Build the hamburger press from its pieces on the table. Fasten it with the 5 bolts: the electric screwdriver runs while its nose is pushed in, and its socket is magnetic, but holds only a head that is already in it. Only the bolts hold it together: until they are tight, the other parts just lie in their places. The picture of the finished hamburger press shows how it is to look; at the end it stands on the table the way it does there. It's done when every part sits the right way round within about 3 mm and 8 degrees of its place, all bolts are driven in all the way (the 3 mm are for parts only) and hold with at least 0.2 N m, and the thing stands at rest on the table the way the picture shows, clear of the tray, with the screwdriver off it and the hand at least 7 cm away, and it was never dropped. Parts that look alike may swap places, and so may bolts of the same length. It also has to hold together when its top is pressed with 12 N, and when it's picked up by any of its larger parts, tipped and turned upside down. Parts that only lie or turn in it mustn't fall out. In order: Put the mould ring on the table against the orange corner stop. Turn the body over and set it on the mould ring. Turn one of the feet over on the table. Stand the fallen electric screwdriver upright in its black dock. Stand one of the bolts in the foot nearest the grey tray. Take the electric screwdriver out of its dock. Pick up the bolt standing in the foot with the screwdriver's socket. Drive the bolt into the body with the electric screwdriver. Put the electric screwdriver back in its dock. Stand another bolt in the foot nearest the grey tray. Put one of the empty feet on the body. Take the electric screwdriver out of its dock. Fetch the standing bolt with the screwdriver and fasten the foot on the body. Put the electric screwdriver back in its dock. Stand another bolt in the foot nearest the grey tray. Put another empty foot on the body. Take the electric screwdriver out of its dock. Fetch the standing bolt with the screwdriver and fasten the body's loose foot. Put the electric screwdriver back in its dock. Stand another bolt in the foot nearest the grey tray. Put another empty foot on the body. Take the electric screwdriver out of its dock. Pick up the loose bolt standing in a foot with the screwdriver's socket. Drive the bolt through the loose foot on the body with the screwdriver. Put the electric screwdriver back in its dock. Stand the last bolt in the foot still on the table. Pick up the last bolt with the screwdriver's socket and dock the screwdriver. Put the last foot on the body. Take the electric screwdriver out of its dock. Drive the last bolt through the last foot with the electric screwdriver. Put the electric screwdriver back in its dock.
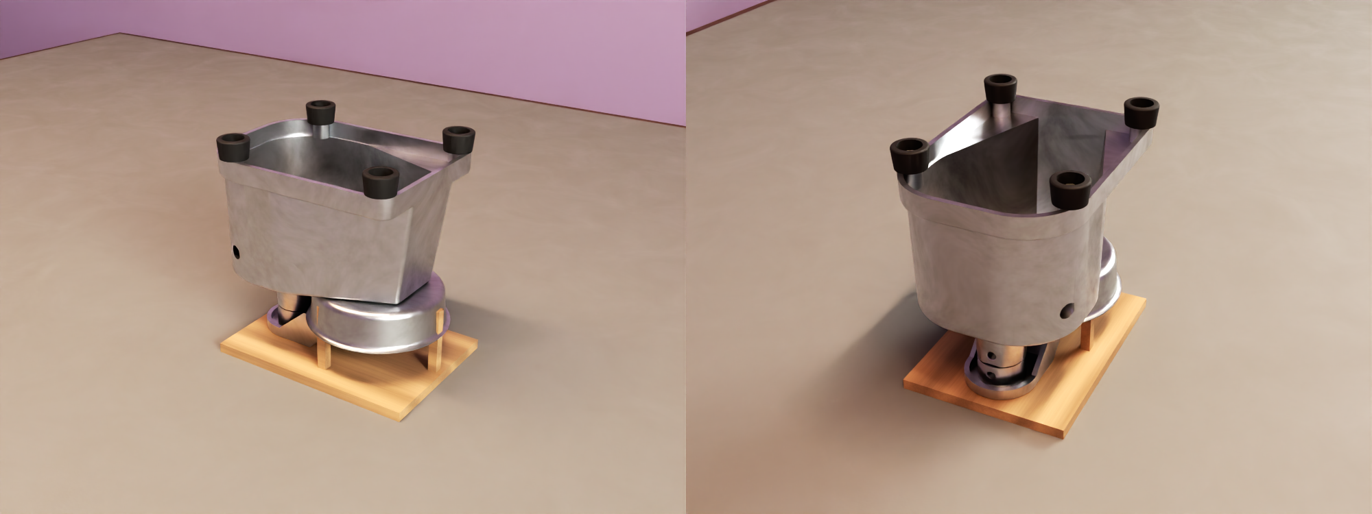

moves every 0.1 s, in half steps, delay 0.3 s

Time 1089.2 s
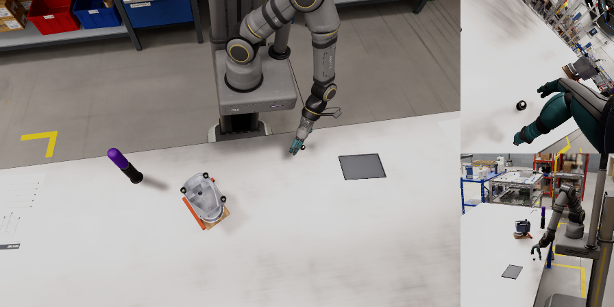C562 R558710368500600501441501419081t513490603i518588604m503587606e546592410

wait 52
R497484499
R498460496t500502501m500499500
R492428489503502501500t500507502i500495501m500495500
R482400476504506503500
R467384463510512506500i500495501m500495500
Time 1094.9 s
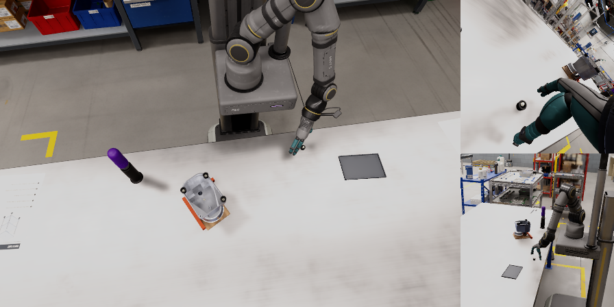C562 R558710368500600501441501419081t513490603i518589604m504590605e546592410

R451380456516518509500t500501500i500499500m499500500
R437384455525522512500t500511501i500493501m500497500
R422392456532526512500t501524501i499484502m500493500
R418402462537528510500t501535498i499477501m500488500
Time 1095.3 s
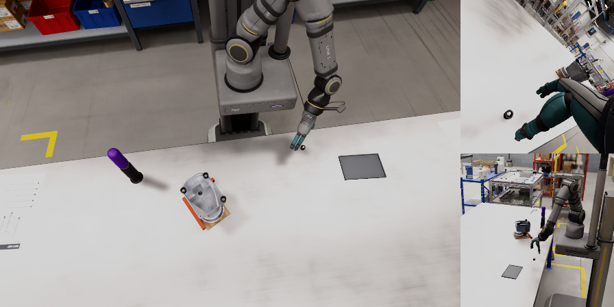C562 R556697365499600502440501420076t513496605i518584605m504585605e535585412

R418414470541530505500t501525497i500483500m500490500
R421428477543528500500t499481498i501512498m500504500
R428440480543528495500t499471500m500507500
R434450483542526489500
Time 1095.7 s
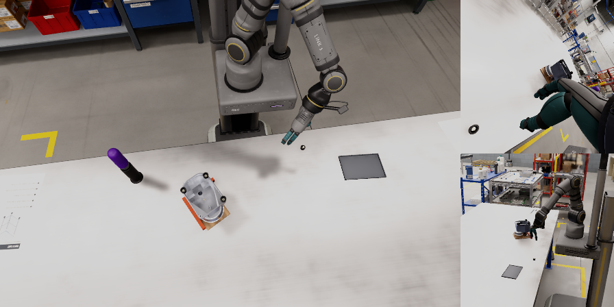C562 R545679359495598517429508430045t513516606i517569607m504578605e522580413

R440456485541526483500
R445462487538524477500
R449466486535524472500
R455468484533522469500
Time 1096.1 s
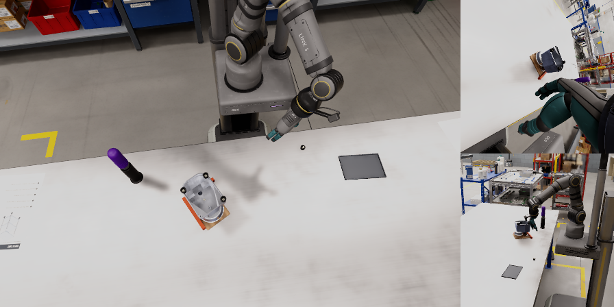C562 R533668357501592540420524446067t513501605i518580606m503581605e517579412

R457470480528522464500
R460474476524520460500
R461478474517520456500
R461478471514518454500
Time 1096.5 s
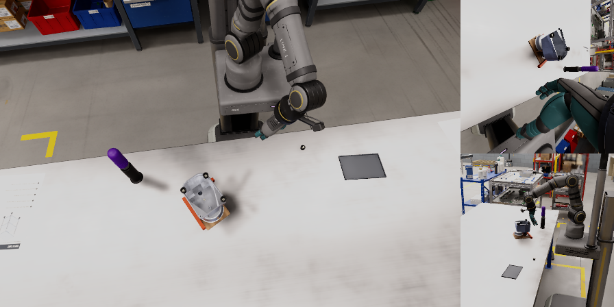C562 R526662355519581556418545464072t513497605i518581605m503581605e516580409

R462480468508518452500
R460478465504518452500
R458480461497518452500
R457480458490518453500
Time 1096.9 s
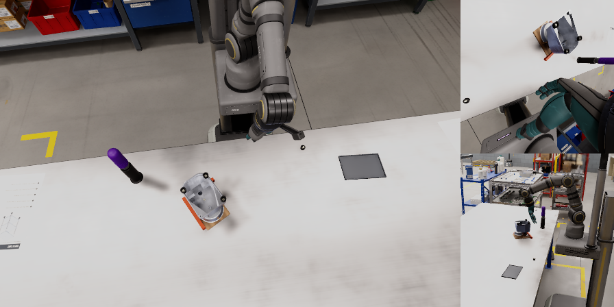C562 R520658352543567561428566479072t513497605i518581605m503581605e514581404

R454482457486516453500
R448482455481516456500
R441486454477516458500
R434486454474516460500
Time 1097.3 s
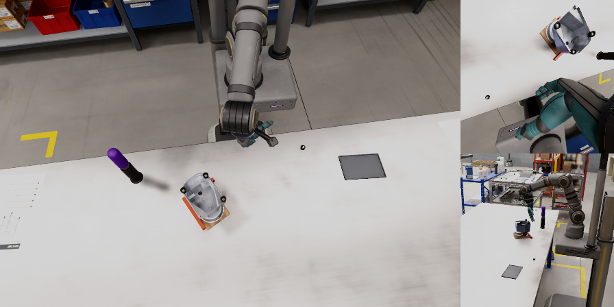C562 R515655346564552556446583485072t513497605i518581605m503581605e511583399

R431486453470518462500
R428486455468518465500
R423488455464518467500
R418488458460518472500
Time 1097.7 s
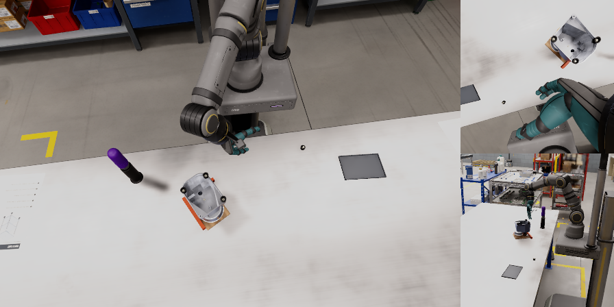C562 R507652338580541545465591479072t513497605i518581605m503581605e506585394

R411490462457518475500
R406488465457518480500
R401490469456518483500
R396492472454520486500
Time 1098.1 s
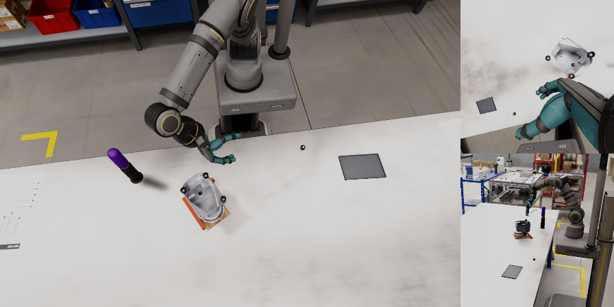C562 R495650331590532530480591464072t513497605i518581605m503581605e500587390

R395494477453520489500
R390494482452522492500
R386496487452522496500
R382498491453522498500
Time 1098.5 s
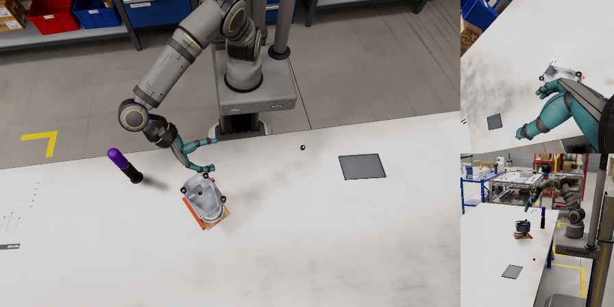C562 R480648325595527514485582445072t513497605i518581605m503581605e492590388

R380500497454522502500
R379502504454522504500e445530500
R380504513455524509500
R377510521456526510500
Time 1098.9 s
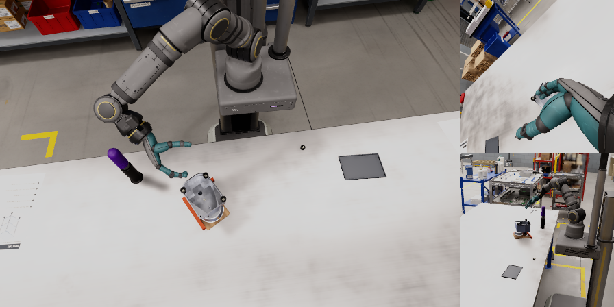C562 R463648322597526496480566427072t513497605i518581605m503581605e483594388

R376516526457526514500
R375522534458526516500
R374526541459526517500
R375534551460526519500
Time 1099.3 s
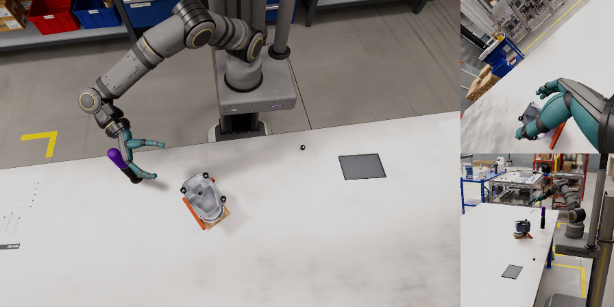C562 R443648323594526478468545416072t513497605i518581605m503581605e474599388

R379542558463526520500
R389558564469524519500
R404574566476522518500
R425588559482516512500
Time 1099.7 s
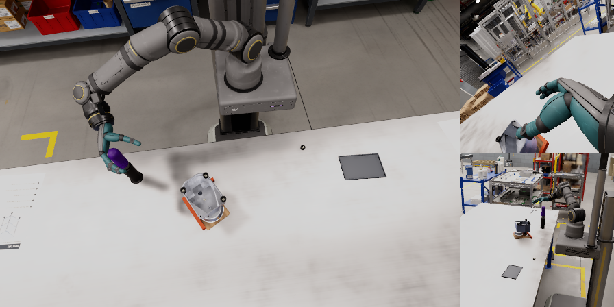C562 R423652328587527460454522414072t513497605i518581605m503581605e463606392

R445596546489512508500
R469590526e468572508
R487578509
R497556499
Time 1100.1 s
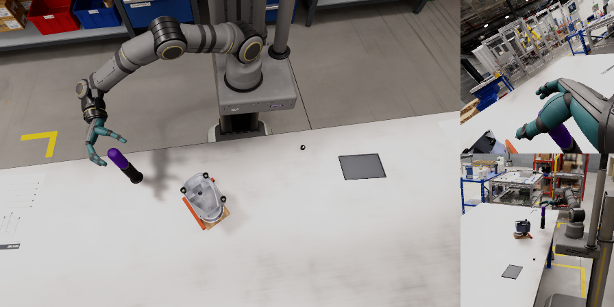C562 R406663338579528445442504418072t513497605i518581605m503581605e453616397

R503532496
hold
hold
hold
